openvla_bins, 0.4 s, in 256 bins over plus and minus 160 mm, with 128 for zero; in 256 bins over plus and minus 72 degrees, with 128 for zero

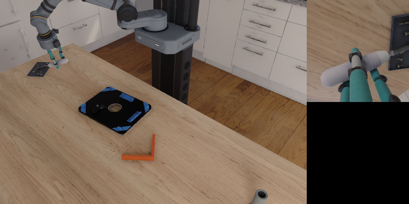R -555 -230 1588, 6 62 78, -87 42 -27, 45. Base. Camera 1651, 0 -77 -64

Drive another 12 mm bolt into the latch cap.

126 131 132 128 128 128 60 128 128 128
